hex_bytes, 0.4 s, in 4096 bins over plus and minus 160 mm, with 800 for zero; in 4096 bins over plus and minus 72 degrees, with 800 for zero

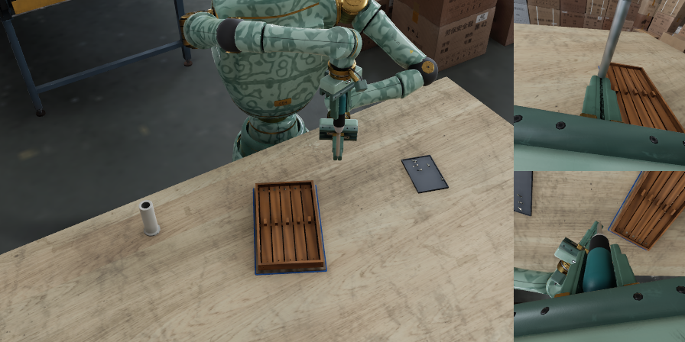R 165 1054 1313, 1 100 0, -74 1 -67, 31. L 166 1226 1325, -11 17 -98, -99 -1 11, 2. Base. Camera 1374, -4 69 72, 100 5 0

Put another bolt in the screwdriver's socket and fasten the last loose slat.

800800800803801784FFF800800800800800800F96800800800
